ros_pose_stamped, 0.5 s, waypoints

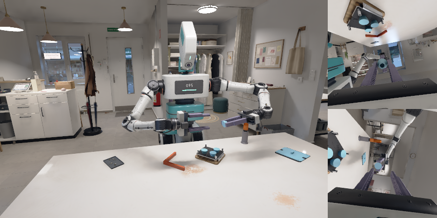R 440 6 240, 0 100 0, 0 0 100, 62. L 441 116 219, 0 -98 -18, 100 -1 5, 37. Base. Camera 1289 -387 535, -96 17 -24, 18 98 -2
right_pose: {position: {x: 0.4398, y: 0.0059, z: 0.2404}, orientation: {x: 0.000, y: 0.708, z: 0.707, w: 0.001}}
right_gripper: {position: 0.0621}
left_pose: {position: {x: 0.4411, y: 0.1158, z: 0.2193}, orientation: {x: 0.556, y: 0.528, z: -0.442, w: 0.466}}
left_gripper: {position: 0.0371}
base: {forward: 0.0000, left: 0.0000, turn_left: 0.000}

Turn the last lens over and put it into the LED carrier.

right_pose: {position: {x: 0.4398, y: 0.0057, z: 0.2404}, orientation: {x: 0.000, y: 0.708, z: 0.707, w: 0.000}}
left_pose: {position: {x: 0.4394, y: 0.0620, z: 0.2415}, orientation: {x: 0.501, y: 0.501, z: -0.500, w: 0.498}}
left_gripper: {position: 0.0311}
base: {forward: -0.0001, left: 0.0000, turn_left: 0.000}
